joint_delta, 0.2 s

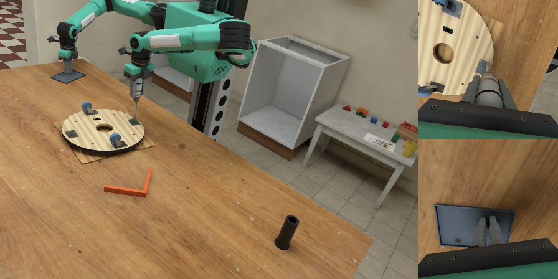R joints 57 87 -75 113 -99 75 -99, 438 -507 15, 0 0 -100, -81 -58 0, 8. L joints 115 27 -114 116 -75 70 -8, 478 67 158, 0 -1 -100, -100 0 0, 35. Torso joints 543. Base. Camera 1305 999 752, -71 -47 -52, -63 75 19

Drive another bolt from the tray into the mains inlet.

R501497501500501501501501 L497501499500498497499465 B500500500
